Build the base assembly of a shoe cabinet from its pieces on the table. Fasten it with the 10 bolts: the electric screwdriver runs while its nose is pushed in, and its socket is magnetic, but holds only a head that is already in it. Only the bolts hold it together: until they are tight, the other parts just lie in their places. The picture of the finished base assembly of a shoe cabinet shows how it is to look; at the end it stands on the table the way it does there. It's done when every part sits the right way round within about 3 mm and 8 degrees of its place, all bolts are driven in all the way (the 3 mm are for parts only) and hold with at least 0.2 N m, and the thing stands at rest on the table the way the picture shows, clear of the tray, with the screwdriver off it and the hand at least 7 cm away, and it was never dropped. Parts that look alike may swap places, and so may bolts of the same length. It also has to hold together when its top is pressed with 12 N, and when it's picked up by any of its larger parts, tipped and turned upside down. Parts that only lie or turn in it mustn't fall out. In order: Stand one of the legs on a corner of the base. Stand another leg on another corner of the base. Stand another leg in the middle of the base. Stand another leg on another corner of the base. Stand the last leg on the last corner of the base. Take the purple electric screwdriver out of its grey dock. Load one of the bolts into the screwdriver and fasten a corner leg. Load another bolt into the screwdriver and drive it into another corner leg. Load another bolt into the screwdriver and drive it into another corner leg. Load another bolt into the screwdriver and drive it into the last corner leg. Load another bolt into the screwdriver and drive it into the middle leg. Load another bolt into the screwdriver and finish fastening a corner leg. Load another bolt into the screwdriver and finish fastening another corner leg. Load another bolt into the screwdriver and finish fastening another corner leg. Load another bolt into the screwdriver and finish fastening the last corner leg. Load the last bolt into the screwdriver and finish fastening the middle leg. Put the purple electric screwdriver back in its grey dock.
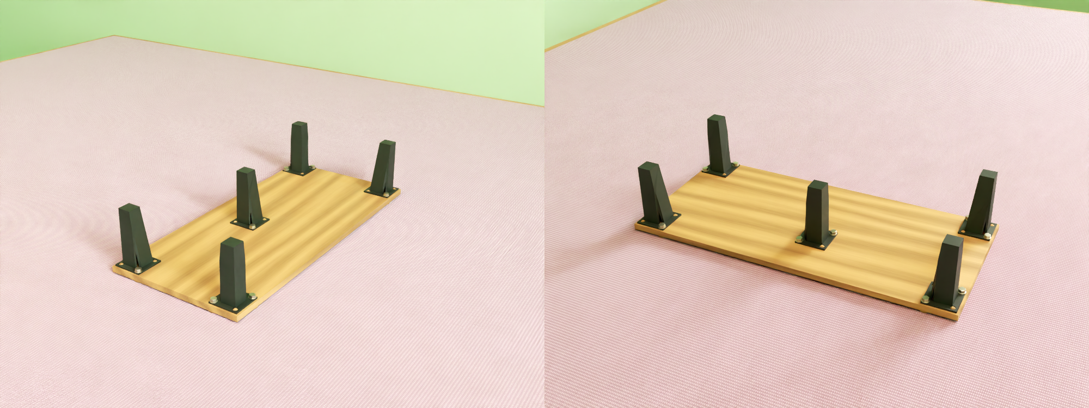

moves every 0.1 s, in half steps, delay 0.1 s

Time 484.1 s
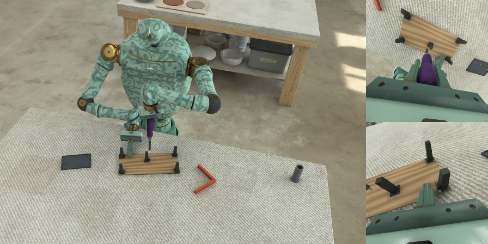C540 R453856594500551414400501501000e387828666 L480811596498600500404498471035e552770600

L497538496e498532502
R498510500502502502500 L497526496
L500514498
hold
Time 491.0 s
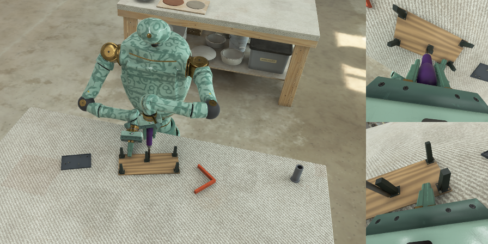C540 R453856594499550413400500501000e388828666 L480821595498600501404498471035e551776600

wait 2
L500500500
L500502500
L502504502
L502504502
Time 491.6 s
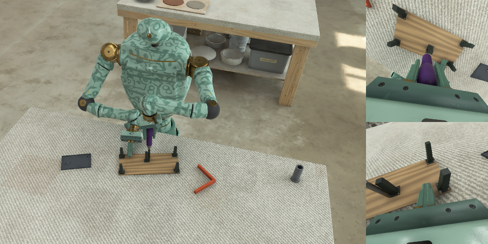C540 R453856594499550413400500501000e388828666 L480822595498600501404498471035e552776600

L500506500
L500508500
L500508500
L500508500
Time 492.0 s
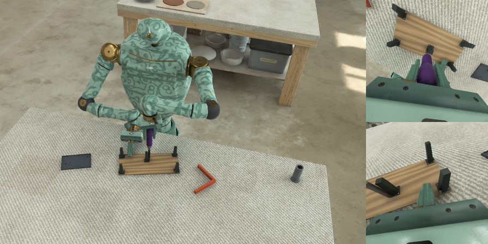C540 R453856594499550413400500501000e388828666 L480822595498600500404498471035e552777600

L500508500
L500508500
L502508500
L502510500
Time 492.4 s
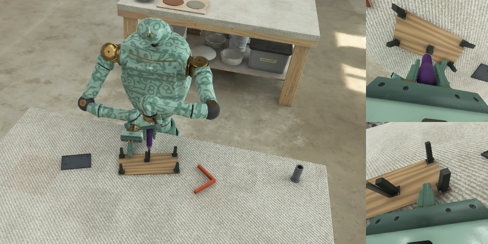C540 R453856594499550413400500501000e388828666 L480822595498600500404498471035e552777600

hold
hold
hold
hold
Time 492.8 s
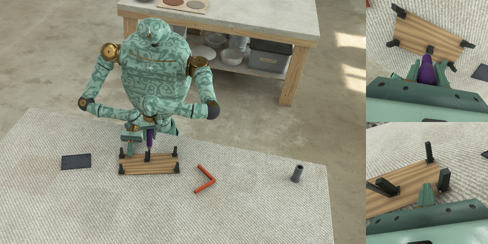C540 R453856594499550413400500501000e388828666 L480823595497600500404498471035e552777600

L500508500
hold
L500508500
hold
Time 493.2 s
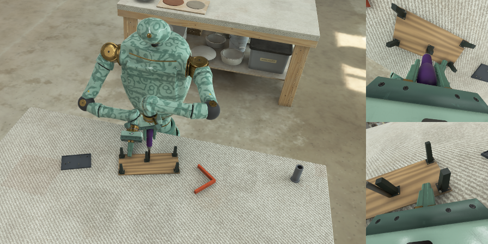C540 R453856594499550413400500501000e388828666 L480823595498600500404498471035e552777600

L500510500
hold
hold
hold
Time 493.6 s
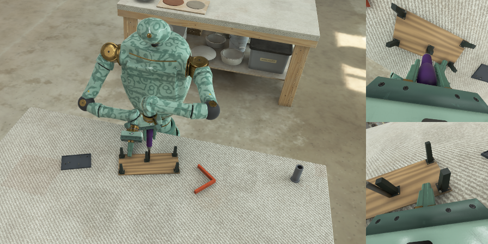C540 R453856594499550413400500501000e388828666 L480823595498600500404498471035e552777600

hold
L500510500
hold
hold
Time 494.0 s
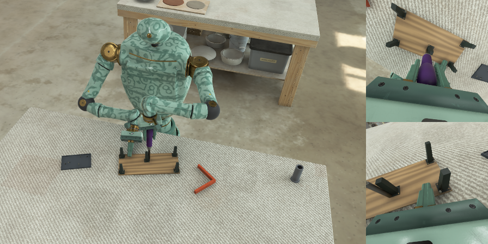C540 R453856594499550413400500501000e388828666 L480823595498600500404498471035e551777600

hold
hold
hold
hold
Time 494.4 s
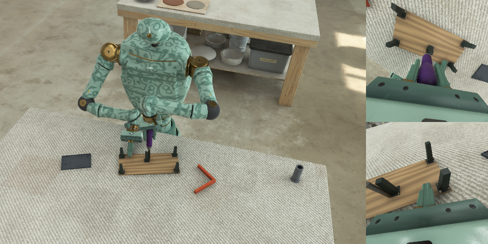C540 R453856594499550413400500501000e388828666 L480823595498600500404498471035e551777600

hold
hold
hold
hold
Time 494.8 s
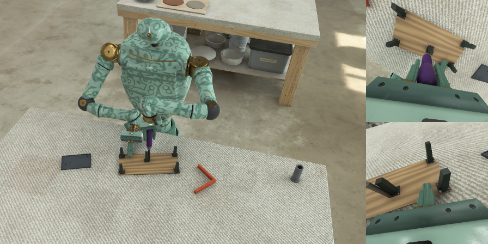C540 R453856594499550413400500501000e388828666 L480823595498600500404498471035e551777600

hold
hold
hold
hold
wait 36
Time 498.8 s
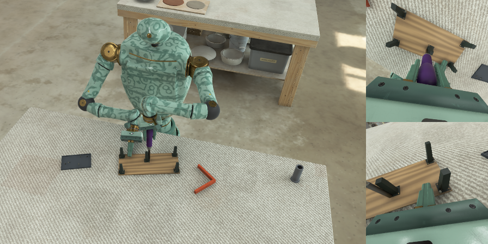C540 R453856594499550413400500501000e388828666 L480823595498600500404498471035e551777600

hold
hold
L500506500
L500504500
L500500500
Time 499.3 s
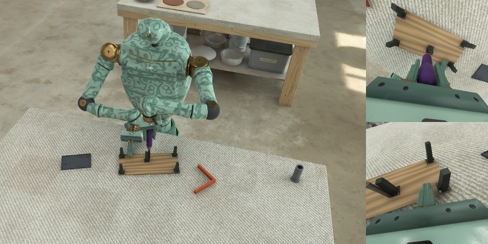C540 R453856594499550413400500501000e388828666 L480823595498600500404498471035e551777600

L500496500
L502486500
L502472500
R499504504 L504452501
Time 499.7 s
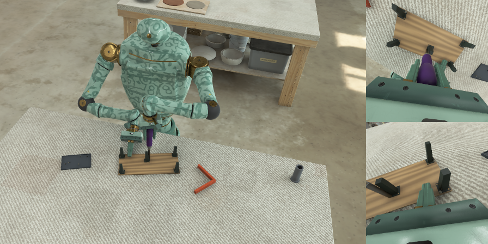C540 R453856594499550413400500501000e388828666 L480820594498600501404498471035e552775600

R499494506 L503444504500502500500
R498478509504500499500 L500438502500510500500
R496456513506504497514e493488485 L494436499500520500500
R490446522512510490509 L485442495500536500500
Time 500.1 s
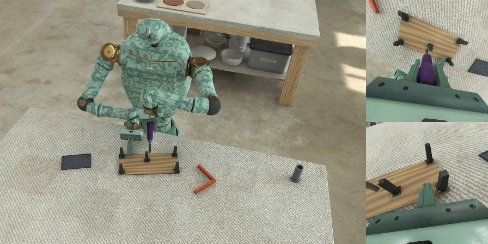C540 R452852596498552415400501503014e387827664 L480807595498600501402498479035e551767599

R481444530521516484500 L475448488500552500500
R465448531534522477500 L468454484500566500500
R453454529545524471500 L466460480500574500500
R439464522549520468500e469482506 L463462478498576500500
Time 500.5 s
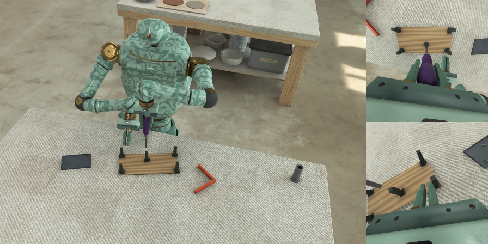C540 R445841602498571430403515519008e383822661 L474798591499600503403498525035e545756599

R429474511551516468500e477504529 L461462477498576500500
R421482501549512468500e503530540 L461462477500576500500
R415490491543510470500 L463464478500576500500
R410500484539510470500 L468468482498568502500
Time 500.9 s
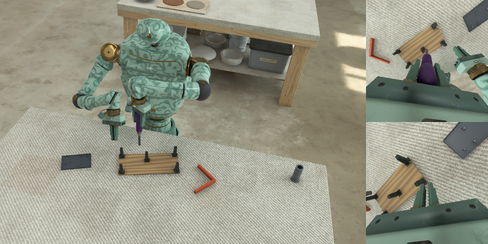C540 R429838603512590458411528535008e383826668 L466790586500600503432498573035e535747601

R407504479536512473500 L473470485498556502500
R405510471530518476500 L482476489500540500500
R402516465527524483500 L489486494500526500500
R404522463524530489500e501484471 L496492499
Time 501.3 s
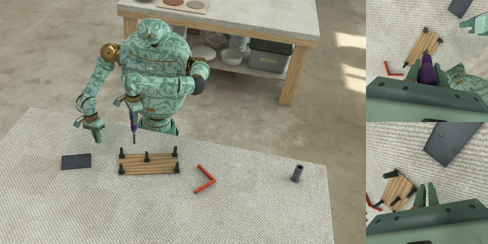C540 R409840597525594478422533553008e385827667 L461786584501600503459498591035e530743603

R407524458522538498500 L500496500498504500500
R411530458522546508500
R413532459523552516500
R426528465521550523500
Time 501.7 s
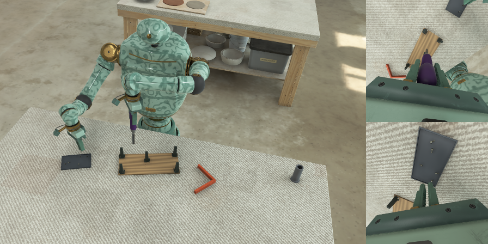C540 R390846588517598488443520580008e385822659 L461785584501600502460498592035e530743603

R442522472517544527500
R462516481514534522500
R477510488509522517500
R487504494
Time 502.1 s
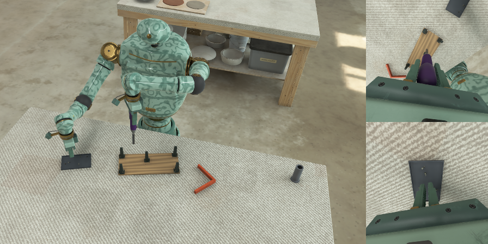C540 R381850584501600497463503593008e387817652 L461786583501600502460498592035e530743603

R496500499501504504500
hold
hold
hold
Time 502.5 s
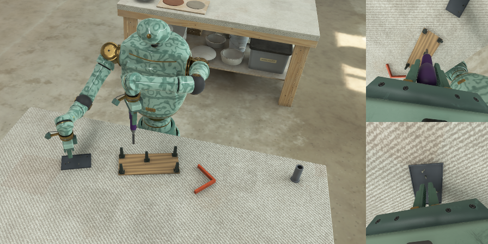C540 R380850584499600497465502593008e387817652 L461786584501600502460498592035e530743603

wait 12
R500500502
R500508500
R500518500
R500528500
R500534500500502500500
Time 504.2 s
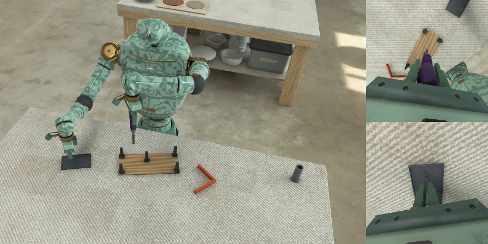C540 R380853584499600497464502593008e390818652 L461786583501600502460498592035e530743603

R502534500
R500528502
R500518502
R500512502
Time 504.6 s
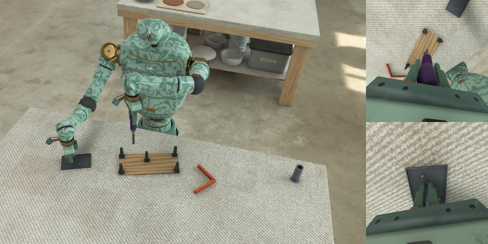C540 R380860584499600497465502594008e393821652 L461786583501600502460498592035e530743603

hold
R500502500
hold
hold
hold
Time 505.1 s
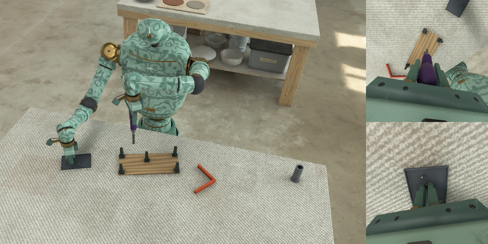C540 R380861584499600497465502594008e394821652 L461786584500600502460498592035e530743603

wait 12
R500502502498500500492
hold
hold
hold
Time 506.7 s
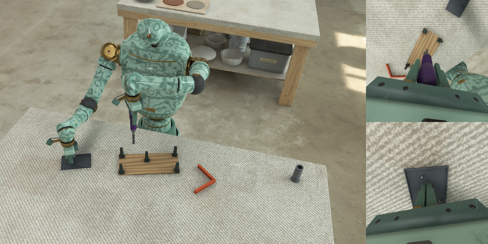C540 R380861584499600496465503594002e394821653 L461786584500600502460498592035e530743603

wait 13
R500500500
R500496500
R500486502
R502470502499500504500
R505460503498500511500
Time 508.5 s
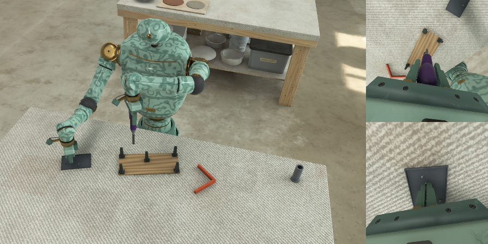C540 R380858584498600496465503594002e393821653 L461786583501600502460498592035e530743603

R511458504494498521500
R519460505490494534500
R525466503485492548500e492512520
R529470503480490555500
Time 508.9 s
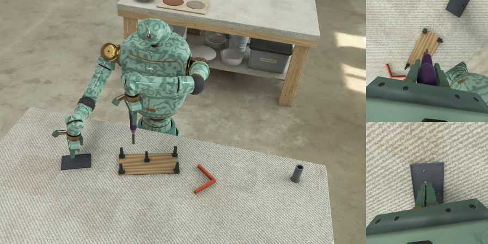C540 R383849584473596488461501592002e390822656 L461786583501600502460498592035e530743603

R533472504474486556500
R538470505472482556500
R543470504469480553500
R549470503469476551500e507522527
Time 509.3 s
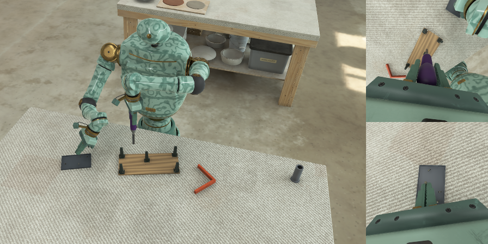C540 R391843584441573464450502586002e392827661 L461786584501600502460498592035e530743603

R553468502466472547500
R557468501466468545500
R563470500467462541500e490514532
R567472502468458535500
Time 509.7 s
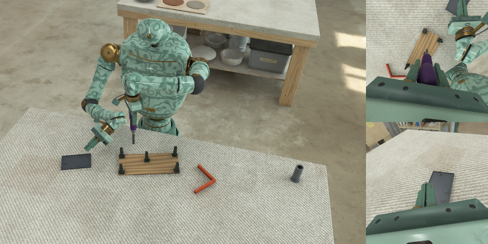C540 R402836585434543439433502574002e392831666 L461786584501600502460498592035e530743603

R572474505469454528500
R577478510470448526500
R580482514473444521500e453486523
R582486515479442516500
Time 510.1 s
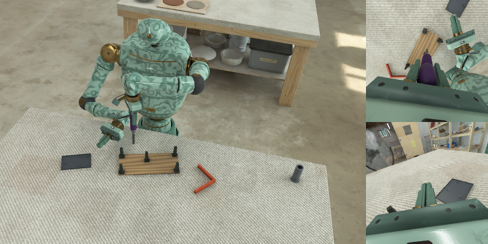C540 R418831586455514412411500546002e387831673 L461786584500600502460498592035e530743603

R581490517484442511500
R583492519487440508500
R586496523491438504500e449460499
R584498523496438501500
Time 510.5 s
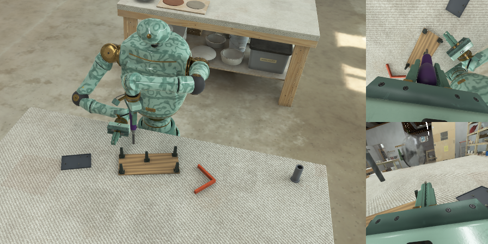C540 R439829590501500400400496499002e375825675 L461785584500600502460498592035e530743603

R579502520502442498500
R572500513506450497500
R557496498504462497500
R541494482504476497500
